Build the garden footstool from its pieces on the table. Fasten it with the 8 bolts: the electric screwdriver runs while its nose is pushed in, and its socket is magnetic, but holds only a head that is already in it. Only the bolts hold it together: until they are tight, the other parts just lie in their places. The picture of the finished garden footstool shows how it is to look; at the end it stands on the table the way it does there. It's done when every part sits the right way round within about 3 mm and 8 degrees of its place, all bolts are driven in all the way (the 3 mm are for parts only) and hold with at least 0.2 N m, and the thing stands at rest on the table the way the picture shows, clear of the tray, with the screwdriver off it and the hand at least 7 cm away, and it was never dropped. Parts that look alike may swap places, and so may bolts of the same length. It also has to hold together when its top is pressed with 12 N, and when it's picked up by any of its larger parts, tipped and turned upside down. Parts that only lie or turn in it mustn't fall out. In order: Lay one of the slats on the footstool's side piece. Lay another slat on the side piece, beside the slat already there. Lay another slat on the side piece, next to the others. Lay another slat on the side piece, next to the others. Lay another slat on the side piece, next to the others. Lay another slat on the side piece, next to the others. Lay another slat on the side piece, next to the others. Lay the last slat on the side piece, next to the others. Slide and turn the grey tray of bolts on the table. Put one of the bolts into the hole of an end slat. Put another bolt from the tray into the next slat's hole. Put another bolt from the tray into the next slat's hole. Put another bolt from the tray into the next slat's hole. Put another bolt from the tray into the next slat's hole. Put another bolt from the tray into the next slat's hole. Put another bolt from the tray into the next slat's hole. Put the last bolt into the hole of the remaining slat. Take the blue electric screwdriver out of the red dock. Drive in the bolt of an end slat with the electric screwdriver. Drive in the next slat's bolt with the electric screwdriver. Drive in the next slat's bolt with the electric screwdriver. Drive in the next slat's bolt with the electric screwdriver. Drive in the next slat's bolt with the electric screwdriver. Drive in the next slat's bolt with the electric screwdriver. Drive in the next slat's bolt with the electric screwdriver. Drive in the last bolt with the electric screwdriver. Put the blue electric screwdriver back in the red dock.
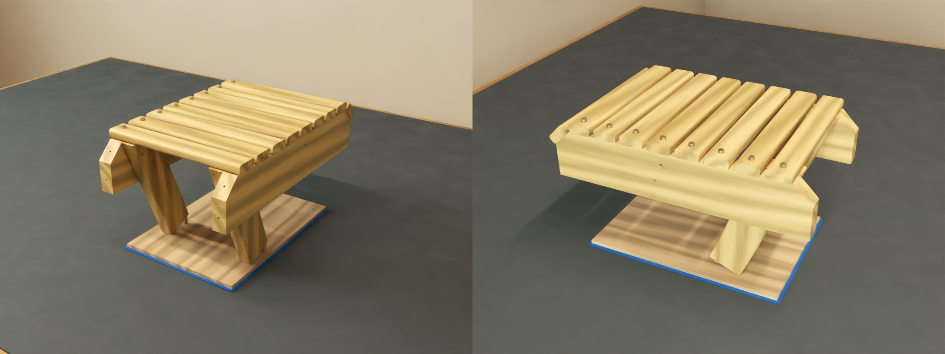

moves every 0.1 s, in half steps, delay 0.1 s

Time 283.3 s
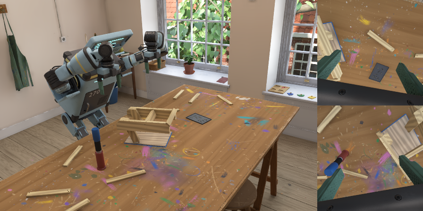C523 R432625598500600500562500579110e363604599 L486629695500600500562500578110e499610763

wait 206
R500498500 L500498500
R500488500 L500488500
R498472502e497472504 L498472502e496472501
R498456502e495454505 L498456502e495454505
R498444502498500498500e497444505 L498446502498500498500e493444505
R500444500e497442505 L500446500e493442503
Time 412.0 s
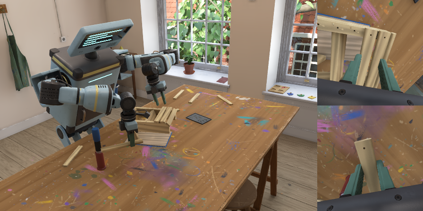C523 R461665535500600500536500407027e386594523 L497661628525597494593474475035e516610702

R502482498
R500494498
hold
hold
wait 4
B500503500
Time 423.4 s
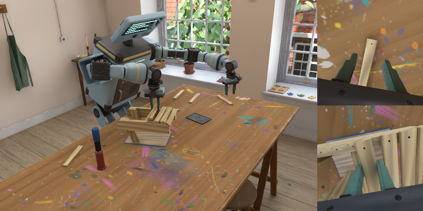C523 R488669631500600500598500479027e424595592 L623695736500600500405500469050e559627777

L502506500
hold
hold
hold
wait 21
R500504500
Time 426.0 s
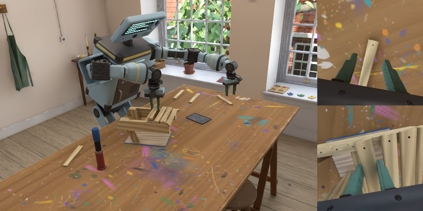C523 R488669631500600500598500479027e424595592 L623695736500600500405500469050e559628777

R500508500
R500512500
R500512500
R500510500
R500508500
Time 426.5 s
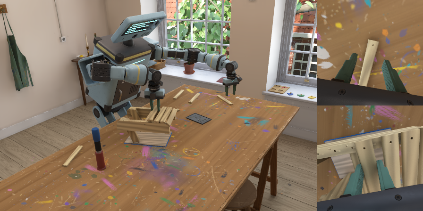C523 R488672631500600500598500479027e425597592 L623695736500600500405500469050e559628777

R500506500
R500504500500498500515
R500502500500498500504
hold
hold
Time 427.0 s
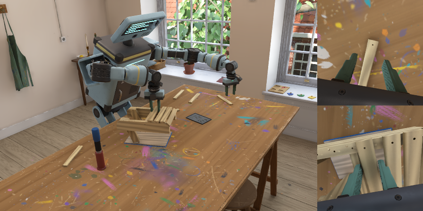C523 R488673631500600500598500480031e425597592 L623695736500600500405500469050e559628777

R500500500498502498500
R498496500498502491500 L500500500
R498494500497502483500
R500494500495504474500
R502492500493504472500
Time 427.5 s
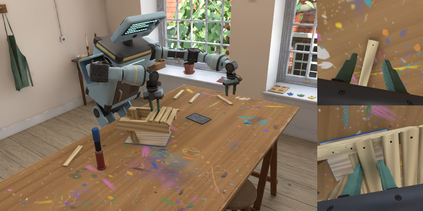C523 R487672631515599496596485477031e420597590 L623696736500600500405500469050e559628777

R502492500495504476500
R504494499497502483503
R506498499498502491500
R508500500
R508500500
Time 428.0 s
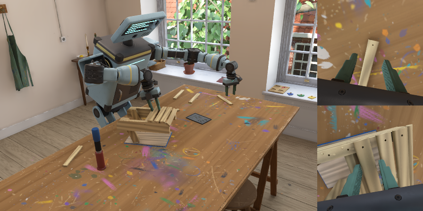C523 R489671631525597493594474476034e416598589 L623696736500600500405500469050e559628777

R507500497
hold
R502500498500500500504
R504500499
R504500499500500500497
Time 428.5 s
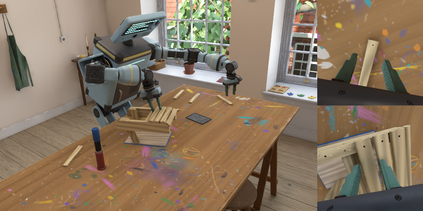C523 R490671631525597493594474476038e417598590 L623696736500600500405500469050e559628777

hold
hold
hold
hold
R498500500
R494500501e496492501
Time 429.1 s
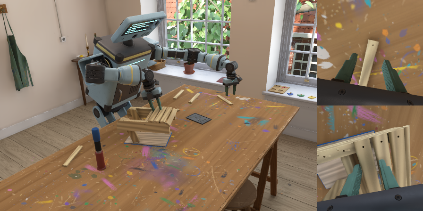C523 R490671631525597493594474476035e417598590 L623696736500600500405500469050e559628777

R494496501
R496492501
hold
hold
hold
hold
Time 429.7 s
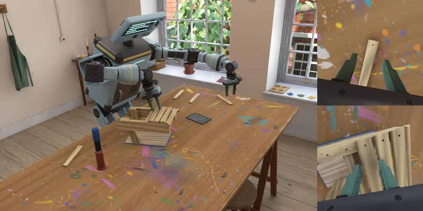C523 R489670631525597493594474476035e416596590 L623696736500600500405500469050e559628777

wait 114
L498504502e500494500
L497512505500500500503
L494522511
L490534518500498500495
L492538521
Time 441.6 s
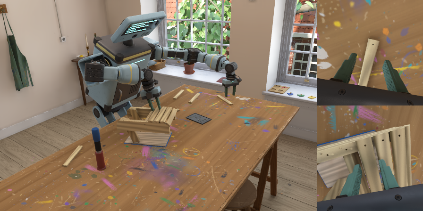C523 R489670631525597493594474476035e416596590 L622700738500600500405500468051e559629779

L492542521500500500494
L493540515
L496536507
L497530504
L500524502
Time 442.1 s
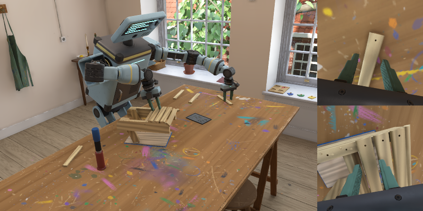C523 R489670631525597493594474476035e416596590 L620710742500600500405500468045e558634781

L500514500
L500508500500500500503
hold
L500500500500500500495
L498500500500500500460
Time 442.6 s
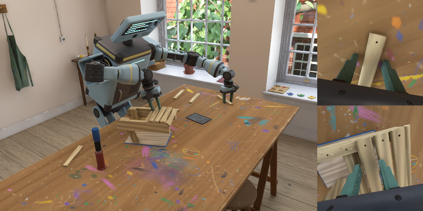C523 R489670631525597493594474476035e416596590 L620713742500600500405500468042e558635780

L500500500500500500460
L500500500500500500472
hold
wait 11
R500498500 L500498500
R500494500 L500492500
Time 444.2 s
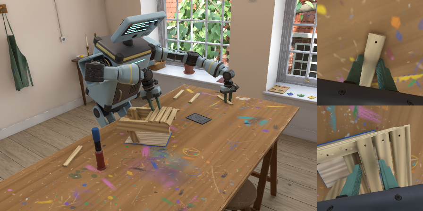C523 R489670631525597493594474476035e416596590 L620713742500600500405500468027e558635780

R500484500 L502484500
R500476500 L502476500
R500472502 L500470500
R500470502 L498466500
R500474500 L498472500
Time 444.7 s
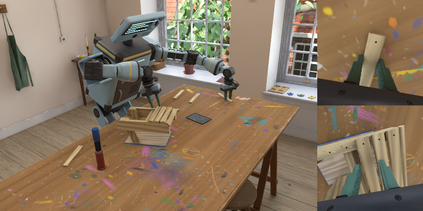C523 R489663631525597493594474476035e415593590 L620706742500600500405500468027e558632783

R502482500 L500480500
R502490500 L500488500
hold
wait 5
B499499500
B494494500
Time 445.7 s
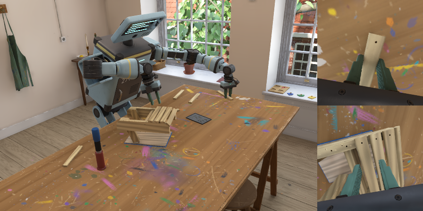C523 R489661631525597493594474476035e414592590 L620703742500600500405500468027e558630783

B487487500
B480480500
B474475500
B470471500
B468468500
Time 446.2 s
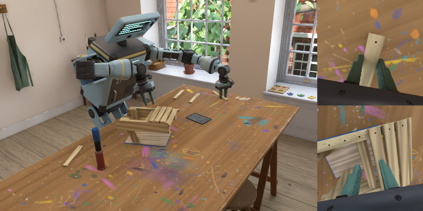C523 R475661629525597493594474476035e398592589 L606703740500600500405500468027e542630782

B467467500
B468469500
B471473500
B477478500
L504502501 B484484500
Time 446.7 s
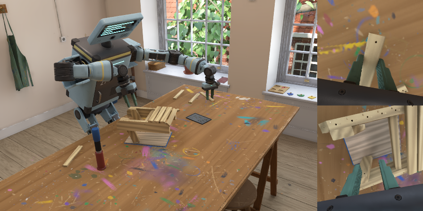C523 R451661627525597493594474476035e375592587 L582703738500600500405500468027e519630780

B491491500
hold
hold
hold
hold
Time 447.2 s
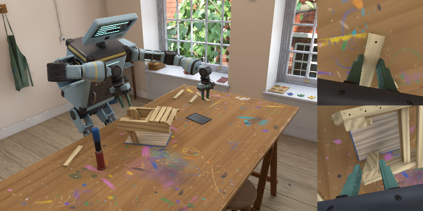C523 R447661627525597493594474476035e372592586 L578703738500600500405500468027e516630779

hold
hold
hold
hold
hold
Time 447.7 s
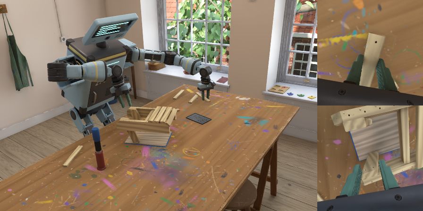C523 R447661627525597493594474476035e372592586 L577703737500600500405500468027e515630779

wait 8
R498500500 L498500498500502500500
R495500495500504500500 L495498495500506500500
R492500490502512500500 L488496489500510500500
R484498487502518498500 L482492480498518502500
R475498481502524498500 L475488471498526502500
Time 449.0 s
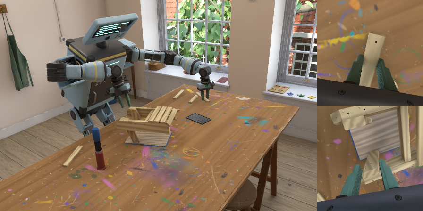C523 R446661625524597493592474470035e369592586 L576702736500600500403500474027e515630780

R466500475504530499500 L466484465498532502500
R463500470504534499504 L463482460498534502500
R464498468504534499500 L462482458498534502500
R462498468504536501500 L458482455498536502500
R462500468504536501500e455502499 L458480457498536502500
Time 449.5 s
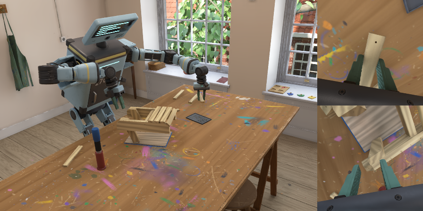C523 R435660617522597488576475440039e357595584 L565697724498600498400499509027e515629781

R461500470504534499500 L460478457498536502500e503488495
R462500468504534499500 L458476457498538502500
R462502466504536499500 L457472452496536501500
R458506465506536501500 L454480454498536502500
R458500465504534499500 L458474455498536502500
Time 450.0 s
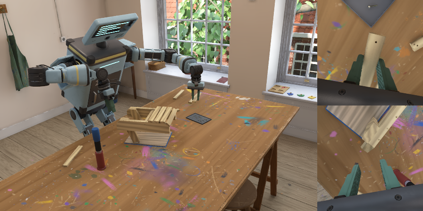C523 R425661609519597486554478419039e344598584 L554692713497600496408499540027e516627779

R458500467504534499500 L456474454498536502500
R458502467504536501504 L454474454496536499500
R460504467504536499500 L454474456498536500500e504488480
R458504465504534499500 L455474452498538500500
R458504465504534501500 L455476450498536500500
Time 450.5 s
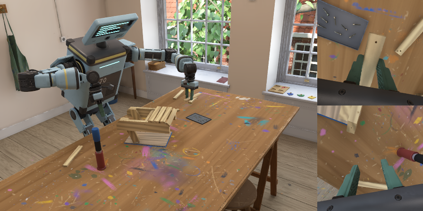C523 R414661599515598485524481405043e330604586 L542684700495600495428500569027e517624773

R458506467504534501500 L455478452498536500500
R458506467502536498500 L457474451498536500500
R458508467502536498500 L457472449496536499500e504488462
R460508467504536499500 L455472450496536499500
R461508470504534499504 L454474454498536500500
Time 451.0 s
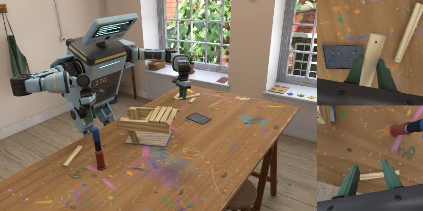C523 R402663590511598484490485402043e318610591 L530677686494600494456503590027e518622764

R459508469504534499500 L456476456498536500500
R459510469504534501500 L456476454498536500500
R461512470504534501500 L457476452498536500500
R463512470504536499500 L458476453498536498500e497484454
R465512471504536499500 L460476455498536498500
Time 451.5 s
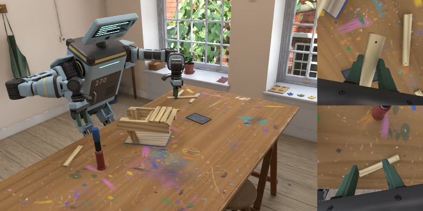C523 R391666581506599485458489410047e310616595 L517671673493600495490505599027e517620751

R467514473504534499500 L460476457498536500500
R466514475504534499500 L459478459498536500500
R466516477504534499500 L459480459496536497500
R468518477504534501500 L461480460496536497500
R470518478504536501504 L463480460498536498500
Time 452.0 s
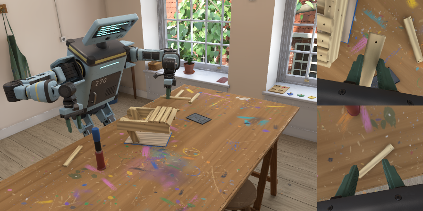C523 R381670574503599488430494428047e304619599 L506664661493600495525507597027e515617739

R472520478504536499500 L467484463498536498500
R474522478504534499500 L467486463498536498500e484484458
R473522480504534499500e490512508 L467488463498536498500
R475524481504534499500 L466488465498536498500
R478528485504536499500 L466492467498536498500
